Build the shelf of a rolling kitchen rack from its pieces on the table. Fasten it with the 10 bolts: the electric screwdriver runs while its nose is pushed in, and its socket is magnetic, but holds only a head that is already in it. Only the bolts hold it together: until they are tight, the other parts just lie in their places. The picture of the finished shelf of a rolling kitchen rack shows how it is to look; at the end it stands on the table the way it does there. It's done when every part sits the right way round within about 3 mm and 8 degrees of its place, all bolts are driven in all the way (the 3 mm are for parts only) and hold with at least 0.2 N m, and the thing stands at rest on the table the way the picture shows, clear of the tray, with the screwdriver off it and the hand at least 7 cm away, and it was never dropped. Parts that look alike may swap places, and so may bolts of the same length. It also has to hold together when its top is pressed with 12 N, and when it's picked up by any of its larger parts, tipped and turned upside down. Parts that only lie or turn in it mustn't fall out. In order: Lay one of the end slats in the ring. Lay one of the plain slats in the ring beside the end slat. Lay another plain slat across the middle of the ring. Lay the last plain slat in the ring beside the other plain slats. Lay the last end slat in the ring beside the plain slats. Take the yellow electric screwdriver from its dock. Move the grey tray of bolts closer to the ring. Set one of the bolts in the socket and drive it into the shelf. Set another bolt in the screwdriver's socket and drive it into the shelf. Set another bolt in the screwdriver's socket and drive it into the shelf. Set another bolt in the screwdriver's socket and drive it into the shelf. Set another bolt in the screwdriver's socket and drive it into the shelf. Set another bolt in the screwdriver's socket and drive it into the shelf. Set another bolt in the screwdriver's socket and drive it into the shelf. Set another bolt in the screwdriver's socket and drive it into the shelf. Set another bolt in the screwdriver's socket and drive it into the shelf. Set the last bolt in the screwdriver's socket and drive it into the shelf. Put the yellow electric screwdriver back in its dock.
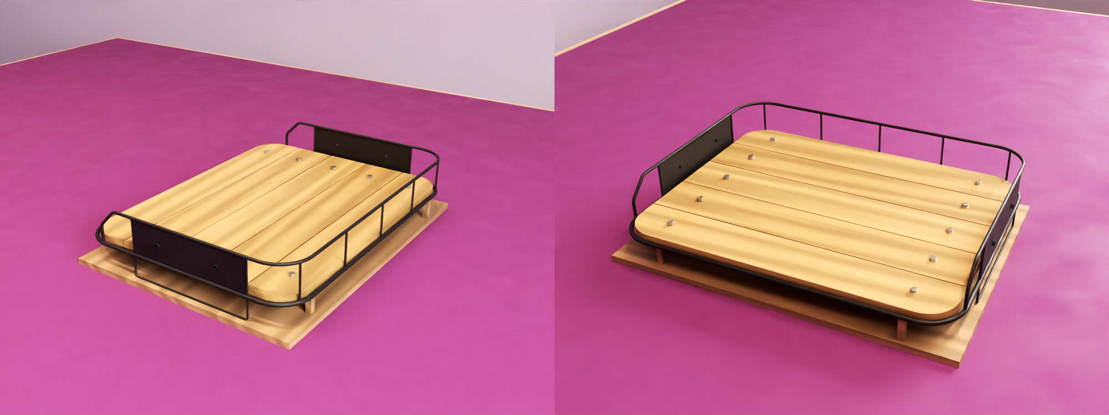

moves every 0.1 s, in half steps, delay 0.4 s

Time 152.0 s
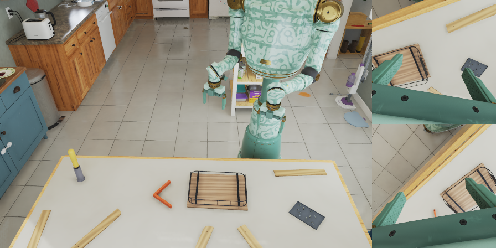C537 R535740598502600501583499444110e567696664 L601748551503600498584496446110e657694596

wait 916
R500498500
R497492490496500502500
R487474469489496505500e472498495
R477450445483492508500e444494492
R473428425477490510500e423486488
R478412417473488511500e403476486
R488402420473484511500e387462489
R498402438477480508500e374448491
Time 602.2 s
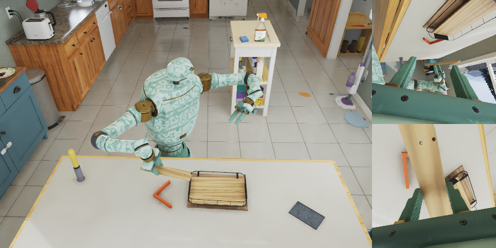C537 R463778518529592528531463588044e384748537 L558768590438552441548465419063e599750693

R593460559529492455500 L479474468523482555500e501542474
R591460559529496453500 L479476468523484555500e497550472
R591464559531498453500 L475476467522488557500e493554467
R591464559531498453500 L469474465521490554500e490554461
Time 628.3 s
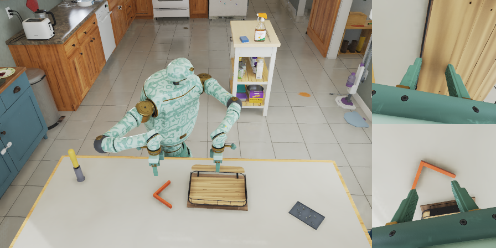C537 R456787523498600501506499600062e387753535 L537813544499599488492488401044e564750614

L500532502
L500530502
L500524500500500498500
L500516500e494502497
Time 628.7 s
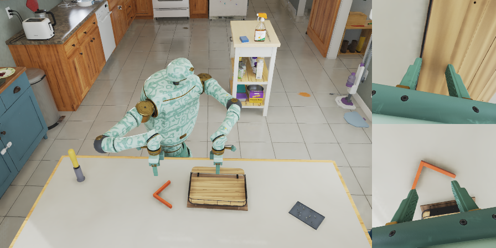C537 R456787523498600501506499600062e387753535 L538817544499599488493488401044e564752614

L500510502
L500504502
hold
L500500500
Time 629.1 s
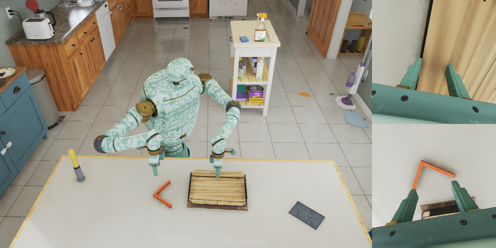C537 R456787523498600501506499600062e387753535 L537824544500599489493489401044e563756614

hold
hold
hold
hold
hold
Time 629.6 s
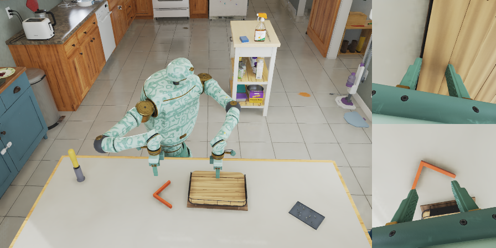C537 R456787523498600501506499600062e387753535 L538825544500599489493489401044e563756614

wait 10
L500498502500500500514
L500498502500500500509
L500498500
hold
hold
hold
hold
hold
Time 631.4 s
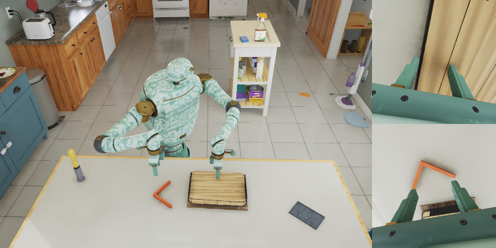C537 R456787523498600501506499600062e387753535 L538825544500599489493489401053e563756614

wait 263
R498498500500502500500 L500496502
R495494493500508500500 L500488502
R490488481500514500505 L500476502
R478478462500526500500 L503456506
R465470444500540500500 L509440513
R459466432498548500500 L515430532502500500500
R455464423498552500500 L523426551
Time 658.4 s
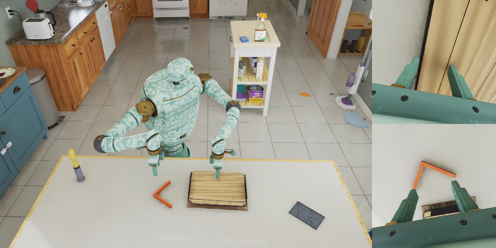C537 R455786522498600501509499600062e386753535 L538824544500599489493489401053e563756614

R453460423500554500500 L532434561504500500500
R451460425500554500505 L537446568
R451460425498556502500 L537452576504500500500
R451458427498556502500e517476488 L536452582
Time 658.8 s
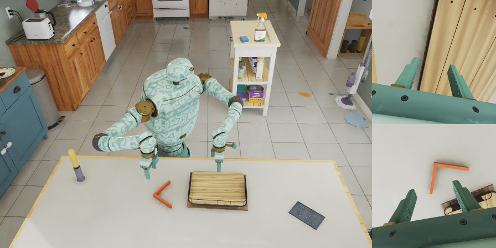C537 R449780510499600502536499593067e385750536 L540812548500599489493489401053e568748617

R453458429498554502500 L538454582506500503500
R451458427498554502500e528466485 L538456582
R457464427498550502500 L536458578506500501500
R463466432498544502500e540464482 L534454578
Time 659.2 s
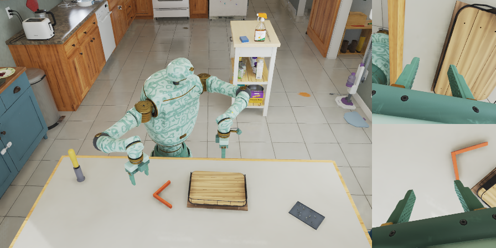C537 R440773494500600503567498574072e388748534 L546800560500599490493490401053e580739629

R473476453498532502500 L534454578
R483482472496520502500 L536452580504500500500
L536450580506500501500
L535452576
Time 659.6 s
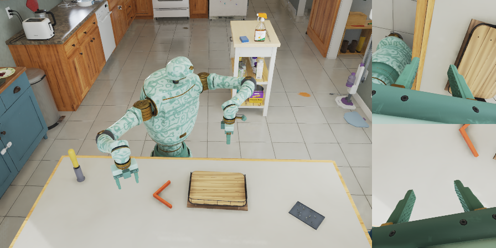C537 R430764477501600503591498541072e394741531 L554790578499600491493491401053e589731645

L533458570504500500500
R500498500500500500500 L532462561504500500500
L524470545504500500500
L513482527
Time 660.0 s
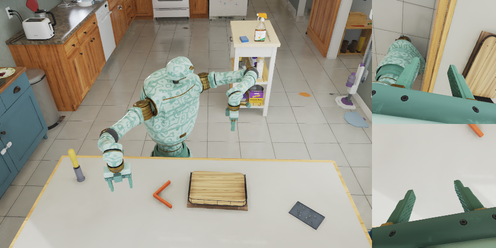C537 R425760467501600502598499520072e399737529 L563778597499600494493494400053e594725662

L505492513
L502496504
hold
hold
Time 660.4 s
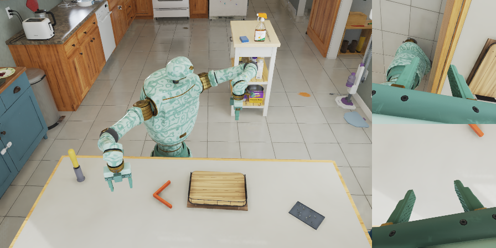C537 R425760467501600502598499520072e399737529 L569770610499600495493495400053e596722676

hold
hold
hold
hold
hold
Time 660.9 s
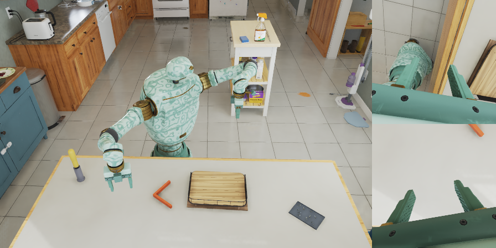C537 R425760467501600502598499521072e399737529 L570769612499600496493496400053e595721677

B500501497
B502504488
B504507477
R500500500 B505510467
B506514457
B507516447
B509518439
B510521433
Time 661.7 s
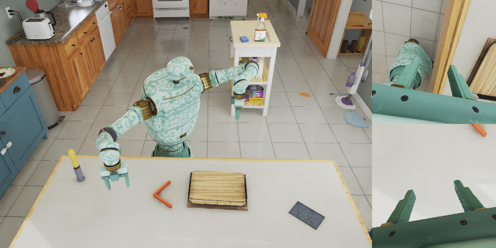C537 R421760468501600502598499518072e396737531 L570769609499600496491496401053e598721673

B511522427
B512523425
B512524423
B512523424
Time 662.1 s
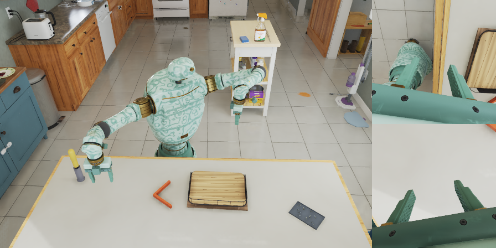C537 R401760478501600502600499504072e384737545 L569769596498600496477496403053e606721652

B511522427
B510521430
B510520435
B509518442
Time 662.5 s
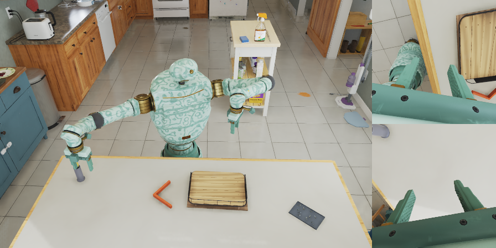C537 R372760498502600502598499481072e371737568 L562769575498600497455496411053e611721621

B507515451
B506512461
B504509471
B502506483
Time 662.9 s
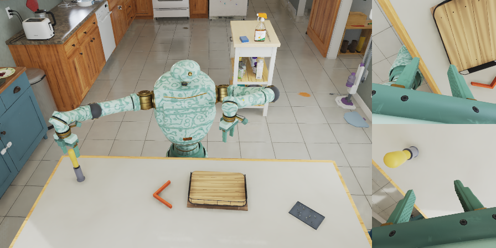C537 R347760526502600501591499458072e364737591 L550769555497600498435496424053e610721592

hold
hold
hold
hold
